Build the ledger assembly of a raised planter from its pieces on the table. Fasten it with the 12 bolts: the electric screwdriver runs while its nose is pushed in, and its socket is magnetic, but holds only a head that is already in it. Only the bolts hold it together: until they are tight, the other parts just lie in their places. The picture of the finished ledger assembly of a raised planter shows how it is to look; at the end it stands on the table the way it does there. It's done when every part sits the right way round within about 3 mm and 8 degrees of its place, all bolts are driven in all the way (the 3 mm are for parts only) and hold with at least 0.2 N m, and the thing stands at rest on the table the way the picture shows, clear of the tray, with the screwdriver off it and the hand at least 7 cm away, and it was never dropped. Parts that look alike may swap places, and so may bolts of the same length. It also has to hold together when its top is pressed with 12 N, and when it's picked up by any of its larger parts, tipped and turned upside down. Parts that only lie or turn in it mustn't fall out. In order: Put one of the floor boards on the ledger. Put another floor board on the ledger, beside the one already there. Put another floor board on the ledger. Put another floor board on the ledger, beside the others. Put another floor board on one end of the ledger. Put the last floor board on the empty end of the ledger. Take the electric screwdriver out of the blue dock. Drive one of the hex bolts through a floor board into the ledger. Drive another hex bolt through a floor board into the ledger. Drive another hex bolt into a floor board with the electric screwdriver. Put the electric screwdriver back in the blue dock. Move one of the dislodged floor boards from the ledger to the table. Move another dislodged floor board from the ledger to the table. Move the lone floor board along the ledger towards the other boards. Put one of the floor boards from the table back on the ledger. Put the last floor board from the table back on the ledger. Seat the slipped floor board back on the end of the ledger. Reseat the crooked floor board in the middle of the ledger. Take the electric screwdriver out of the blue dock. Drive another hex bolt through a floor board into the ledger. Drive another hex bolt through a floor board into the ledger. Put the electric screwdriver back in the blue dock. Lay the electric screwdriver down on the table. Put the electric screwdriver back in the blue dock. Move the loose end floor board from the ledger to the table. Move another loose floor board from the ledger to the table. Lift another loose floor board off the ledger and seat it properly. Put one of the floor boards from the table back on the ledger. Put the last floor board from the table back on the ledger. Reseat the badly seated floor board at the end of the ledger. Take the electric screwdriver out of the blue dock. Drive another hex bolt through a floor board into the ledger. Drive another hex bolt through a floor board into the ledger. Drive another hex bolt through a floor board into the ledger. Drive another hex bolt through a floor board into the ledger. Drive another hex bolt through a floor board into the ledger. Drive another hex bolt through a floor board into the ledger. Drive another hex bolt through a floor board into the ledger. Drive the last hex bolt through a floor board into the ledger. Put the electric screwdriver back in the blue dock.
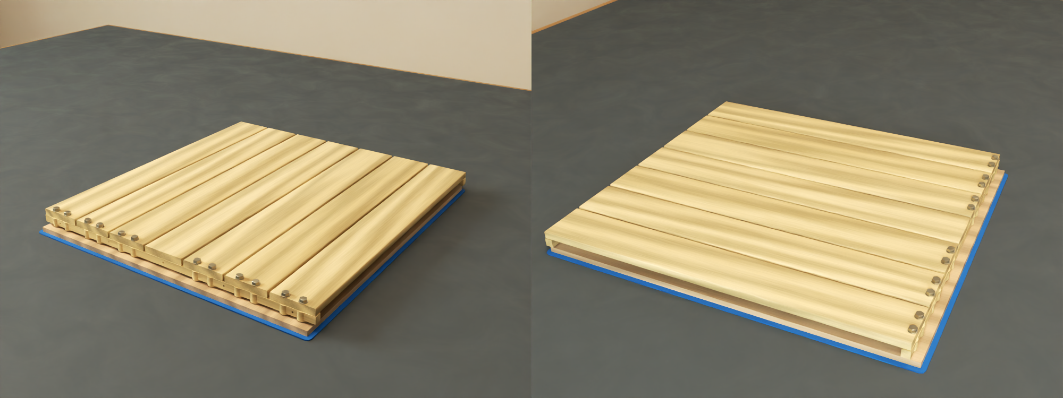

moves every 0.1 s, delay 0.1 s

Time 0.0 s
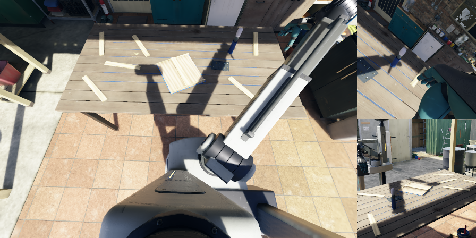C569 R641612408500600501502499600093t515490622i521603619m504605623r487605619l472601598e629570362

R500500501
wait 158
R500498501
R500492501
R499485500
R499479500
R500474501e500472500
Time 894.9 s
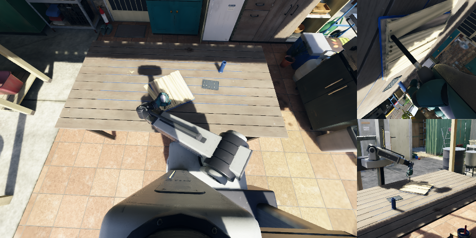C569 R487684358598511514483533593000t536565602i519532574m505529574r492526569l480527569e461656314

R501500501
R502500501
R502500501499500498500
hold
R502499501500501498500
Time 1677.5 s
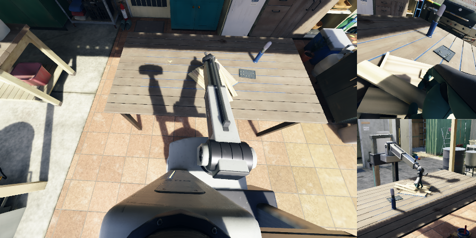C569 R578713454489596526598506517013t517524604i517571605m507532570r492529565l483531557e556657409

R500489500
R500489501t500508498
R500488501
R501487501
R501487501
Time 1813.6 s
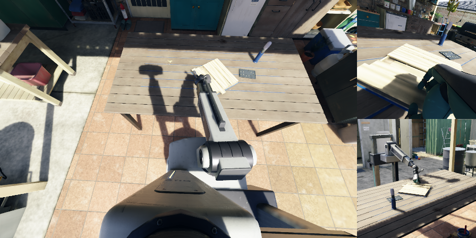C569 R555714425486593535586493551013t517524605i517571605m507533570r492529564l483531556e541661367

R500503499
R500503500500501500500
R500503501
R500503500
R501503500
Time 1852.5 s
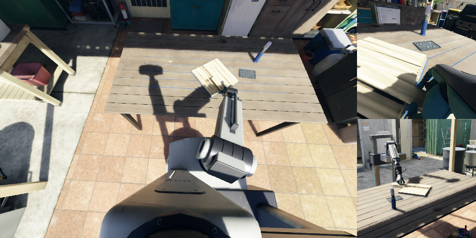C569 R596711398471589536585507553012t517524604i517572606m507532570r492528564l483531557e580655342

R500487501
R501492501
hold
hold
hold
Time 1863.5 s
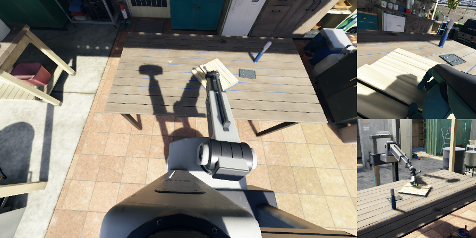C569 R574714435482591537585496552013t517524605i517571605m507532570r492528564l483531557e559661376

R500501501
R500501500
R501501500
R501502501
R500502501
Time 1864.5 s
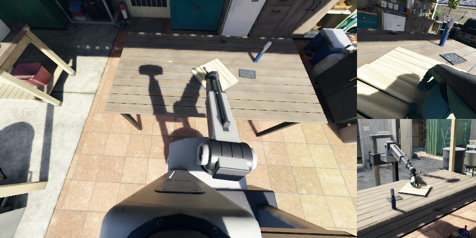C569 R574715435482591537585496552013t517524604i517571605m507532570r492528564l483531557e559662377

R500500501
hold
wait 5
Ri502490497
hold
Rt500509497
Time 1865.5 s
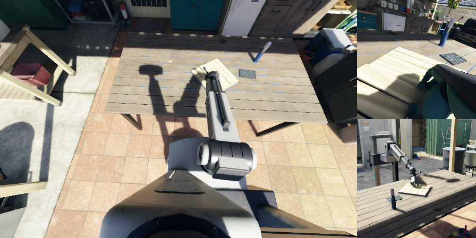C569 R574715435482591537585496552013t517524605i517571606m507532570r492528564l483531557e558662377

hold
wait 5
Ri501490496
hold
hold
hold
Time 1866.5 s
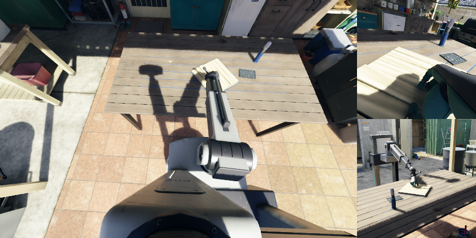C569 R574715435482591537585496552013t517524605i517571606m507532570r492528564l483531557e558662377

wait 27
Rt499509497
hold
Rt500505499i501495498r500500499
Rt501500500i500499500r500500501
Rt500499500i500501500r499500500
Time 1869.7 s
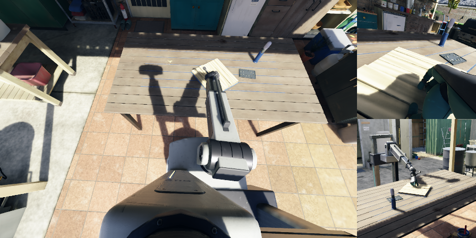C569 R574715435482591537585496552013t517524605i517571606m507532570r492528565l483531557e558662377

Rr500500499
Rt500498500i500502500r500500499
Ri500502500m500501506r500500503l500500502
Rt500499500m500502509
Rl500500502
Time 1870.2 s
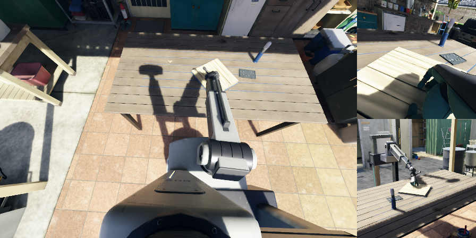C569 R574715435482591537585496552016t517522605i517574606m507533575r492528567l483531558e558662377

Rr500501505l500500506
hold
Rt499497501i499503499
Rt499496502i499505499m500501504r500501503l500500502
Rt499496502m500501506r500501503l500500503
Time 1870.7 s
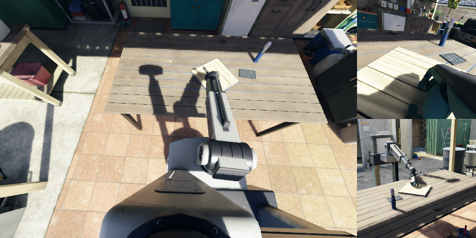C569 R574715435482591537585496552020t517520605i516577605m507534581r492530573l483531564e558662377

Rt499496501i500502500m500502506r499502505l499501506
Rt499496501
Rm500501502l500501503
Rt498496501r500500501l500501502
hold
R500500501
R500496501t498497500
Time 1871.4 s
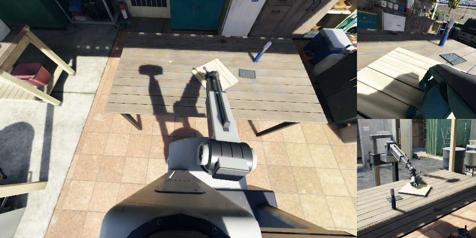C569 R574714435482591537585496552024t517518607i516578605m507536586r491531578l482532570e558662377

R500490501
R501483501t500501499
R501484501t501502499
hold
hold
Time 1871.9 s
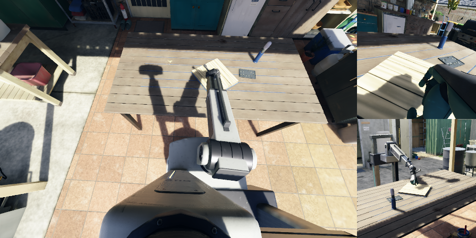C569 R574708435482591537585496552025t516517606i516578605m507536586r491531578l482532570e558656377

hold
hold
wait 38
B501498500
B505492500
B511482500
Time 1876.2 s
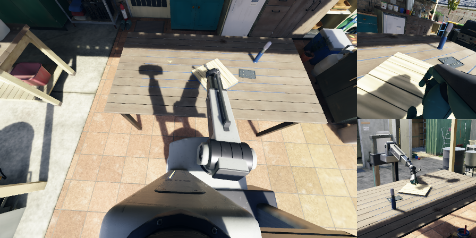C569 R576708437482591537585496552024t516518606i516578605m507536586r491531578l482532570e560657377

B516472500
B521464500
B526457499
B530450499
B532445500
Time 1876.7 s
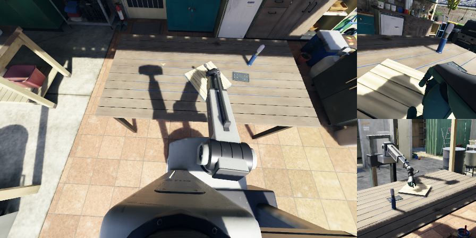C568 R584708440482591537586496551024t516518606i516578605m507536586r491531578l482532570e565657380

B533444500
B534443500
B532445500
B530448499
B528452499
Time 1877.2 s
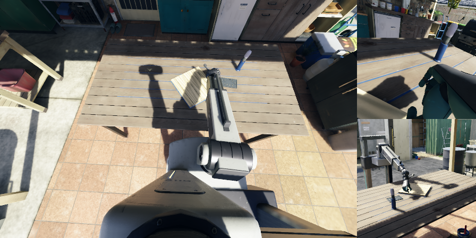C568 R576710442482591537585496552024t516518606i516578605m507536586r491531578l482532570e561658383

B524459500
B519468500
B514477500
B508487500
hold
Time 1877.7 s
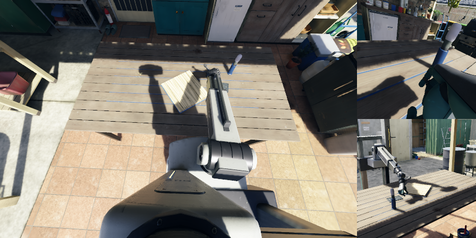C569 R579709434482591537586496551024t516518606i516578605m507536586r491531578l482532570e563657374

hold
hold
hold
hold
hold
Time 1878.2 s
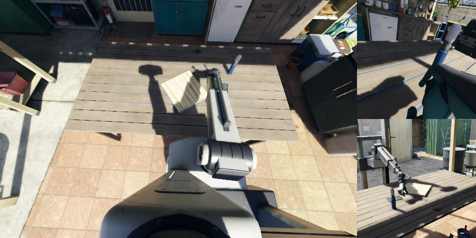C569 R578709433482591537586496551024t516518606i516578605m507536586r491531578l482532570e563657374

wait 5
Rt501499502i500502503m499501503
Rt502493509i500510511m499508513r499502510l500501504
Rt501484514i502519514m498530532r497519532l497509519
Rt498477513i503519511m498552534r497543542l492533534
Rt498481507i505514503m499552522r498560532l489556527
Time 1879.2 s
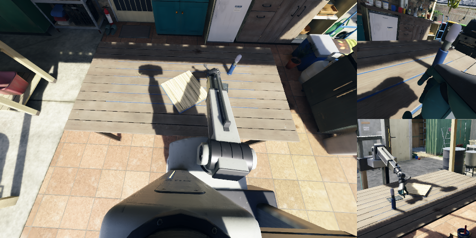C569 R578709433482591537586496551062t517503620i518596620m504562617r489548609l479541590e563657374

Rt499488502m500541506r499555511l491555511
Rt500494500i502503499m500522499r500529500l496539495
Rm500511499r500517496l501516495
Rt499499500l501507497
R501497501498499498500l501503498
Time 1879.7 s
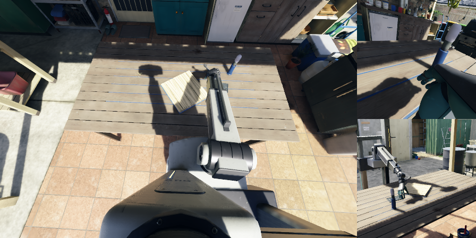C569 R578709433482591537586496551093t516490622i521603619m504605623r488604620l472599600e563657374

R501491502496497494500
R502488503494495490500
R503490503492494488500
R504491504491494487500
R505492505491493486500
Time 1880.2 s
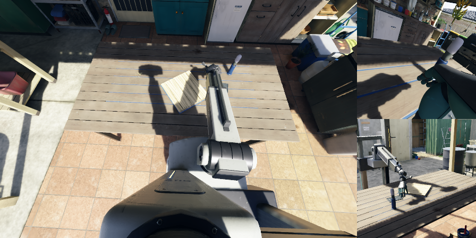C569 R580704434496597525579488560093t515490622i521603619m504605623r488606619l472601599e560652378

R505493505490493486500
R505493505490493486500
R506494505491493486500
R506495505491493486500
R507495505491493486500
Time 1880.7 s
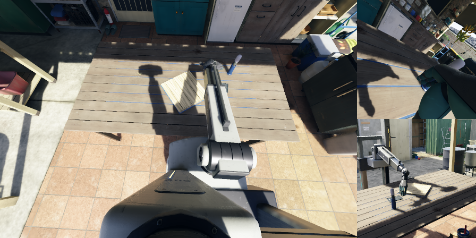C569 R584700436523597507564480574093t515490622i521603619m504605623r488606619l472601599e557650385

R507495506491494486500
R507495506491494486500
R507495506491493486500
R507495506491493486500
R507496506491493486500
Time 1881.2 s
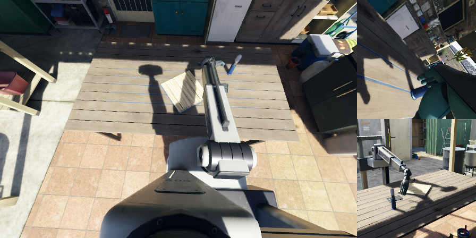C569 R588697438545589496550478584093t515490622i521603619m504605623r488606619l472601599e554650391

R507497506491493486500
R508497505491493486500
R509497505491494486500
R509497505491494486500
R509497505491493486500
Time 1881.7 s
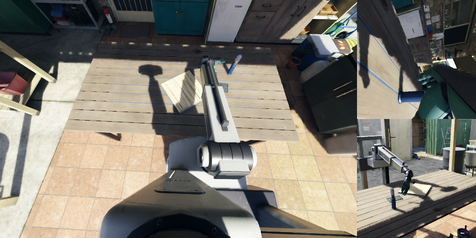C569 R593695441568573489534482592093t515490622i521603619m504605623r488606619l472601599e552654395

R509497505490493486500
R509497505491493486500
R509497505491493486500
R510497504491493486500
R511498504491493486500
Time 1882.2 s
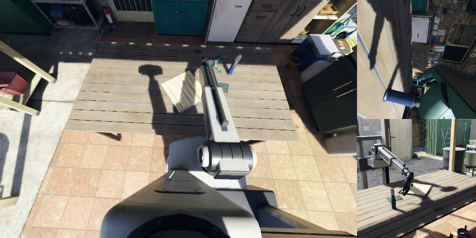C569 R599692443587548489516493598093t515490622i521603619m504605623r488606619l472601599e552658397

R512498504491494487500
R512497504491494487500
R511497504491493486500
R511496504491493486500
R512496504491493486500
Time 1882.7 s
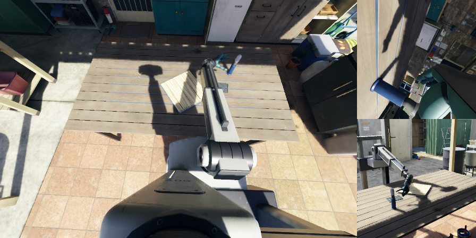C569 R606689446597522494504508600093t515490622i521603619m504605623r488606619l472601599e555663398

R514496504491493486500
R511497503493495490500
hold
R501500500499499499500
hold
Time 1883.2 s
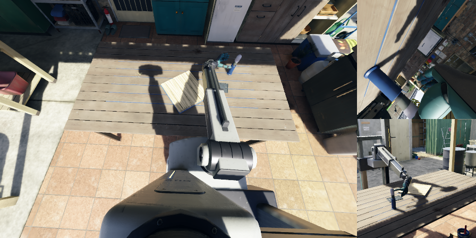C569 R609688446599510499499516599093t515490622i521603619m504605623r488606619l472601599e559665397

hold
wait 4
R504501501501500500500
R515503501502500500500
R524505501503500500500
R527506501503500500500
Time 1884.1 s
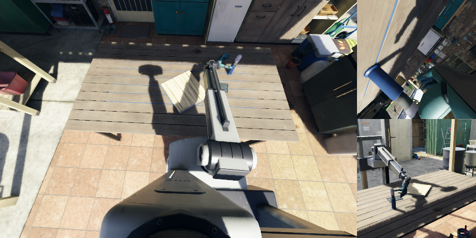C569 R616689447599510499499513599093t515490622i521603619m504605623r488606619l472601599e564667397

R527506501503500500500
R527505500503500500500
R526504500503500500500
R524502500
R522500500
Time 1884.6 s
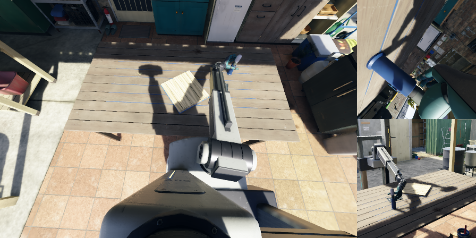C569 R630691447599510500499509600093t515490622i521603619m504605623r488606619l472601599e575670397

R522500500
R520501499
R515501500
R509501501
R507501501
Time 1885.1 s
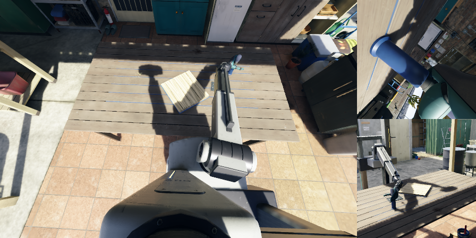C569 R638691447599510500499509600093t515490622i521603619m504605623r488606619l472601599e583671397

R506501500
R504500500
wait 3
Ri500499500
Rt504511502i500482503m500491501r500498501
Rt511528502i500452495m500468498r500476504l500491504
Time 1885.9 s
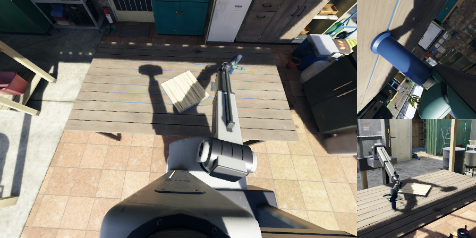C569 R639691447600510500499509600093t515490622i521602619m504605623r488606619l472601599e584671397

Rt516555493i499437471m501438478r501441491l502468507
Rt513561483i498450456m501438461r503428462l507438489
Rt509542483i498474463m501458460r504446450l509439466
Rt503524485i499492477r503477458l506461463
Rt501511493i499494484r501495478l503485468
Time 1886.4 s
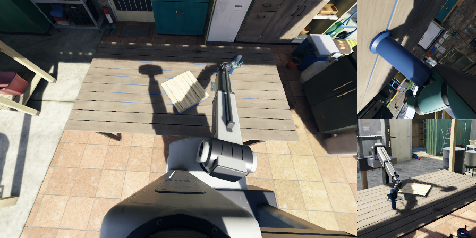C569 R639691447600510499500509600000t535551612i520537587m505532586r491528583l479535584e584671398

Rt499509494i499496486m500498492r500500490l503496480
Ri499496486m500499493r500500491l503498481
Rt498507496i500496487r500500490l504499481
Rt500504498i500497489r500501489l504499481
Rt499504497r500501489l504499481
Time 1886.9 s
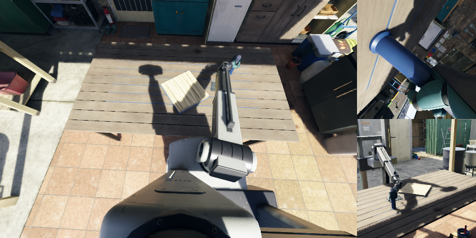C569 R640691447599510499500509600000t536561605i519533575m505529574r492526573l480531574e585670398

Rt499504497i500497491r500501489l504499480
Rr500501489
Rr500501488l505499479
Rt499503498l504498479
Rr500502487l504498478
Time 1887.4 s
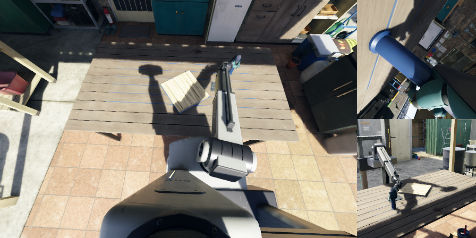C569 R640691447599510499500509600000t536562604i519532574m505529574r492526572l481530573e585670398

hold
R498501499501499500500l504498476
Ri500497492r499502487
hold
Rl504499476
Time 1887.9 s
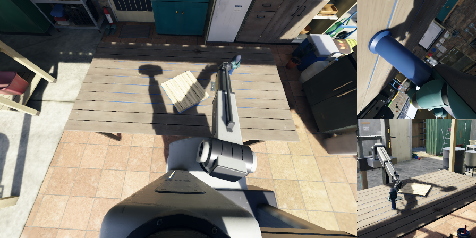C569 R640691447599511499500509600000t535563603i519532573m505529574r492525571l480529573e585670398

Rl504499475
Rr499503486
Rr499504485
Rr499503486
Rl504499475
Ri501498492r499504486
R499500500
hold
Rl503498475
hold
hold
hold
hold
Ri500498492
Rr500504486
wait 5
Rr499504486
hold
Rl504499475
hold
hold
Ri500498493r498503486
hold
hold
hold
hold
Rl503498475
hold
Rr500504486
hold
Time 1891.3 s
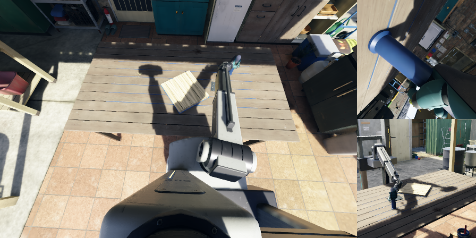C569 R640691447599511499500509600000t536563603i519531573m505529574r492525570l480528572e585670398

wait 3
R501496499l503498475
R504491499
R505485500
R503481500
R501474501
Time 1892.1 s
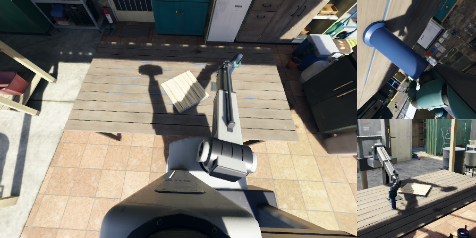C569 R641686447599510500500509600000t536563603i519531573m505529574r492525570l480528572e586666397

R500467501
R500464501
R500463500
R500463501i501499494
R500467501r498504486
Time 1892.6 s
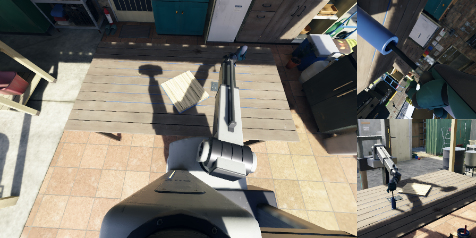C569 R641665447599510500499509600000t536563603i519531573m505529574r492525570l480528572e586649396

R500480501
R500492500
hold
hold
Ri500498494
hold
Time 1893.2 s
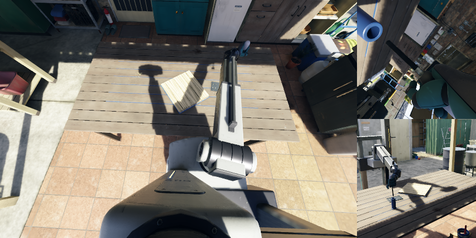C569 R641662447600510500499508600000t536563603i519532573m505529574r491525570l480528572e585645396

Rr499504487
R501500500500500501500
Rr500504487
hold
hold
hold
hold
hold
hold
Rr499504487
Rl502499476
hold
hold
Rr498504487
hold
hold
hold
hold
Ri500498494
hold
Rr499504486l503499475
hold
hold
Rr500504486
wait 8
Rr499504486
Rl502499476
R499499500499500503500
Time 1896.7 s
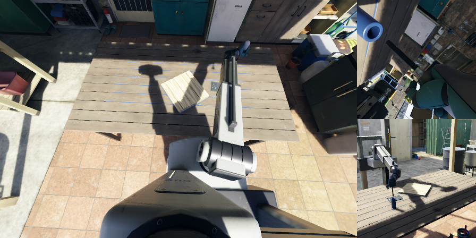C569 R641662447599510500499508600000t536563603i519531573m505529574r492526570l480528572e586645396

R499498499496500507500r498504486
R497499498493499511500
R493503495492499514500
R490507492492498516500
R488508491492497516500
